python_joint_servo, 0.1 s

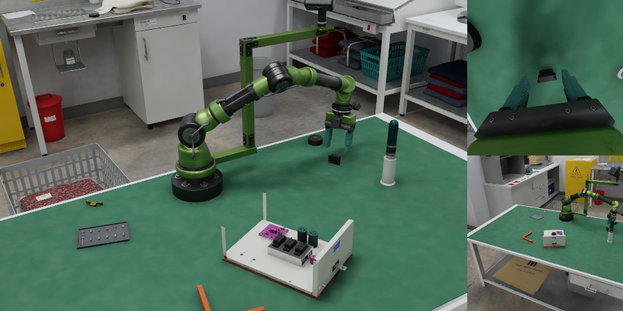R joints -60 55 41 70 -63 89 139, 88 506 61, 5 -12 -99, 89 45 -1, 64. Camera 1417 -569 905, -79 40 -46, 47 88 -4
arm.servo_j([-1.044, 0.963, 0.709, 1.218, -1.106, 1.552, 2.424])
arm.gripper.move(0.064)

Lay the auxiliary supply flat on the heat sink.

arm.servo_j([-1.043, 0.969, 0.715, 1.223, -1.122, 1.549, 2.437])
arm.gripper.move(0.059)
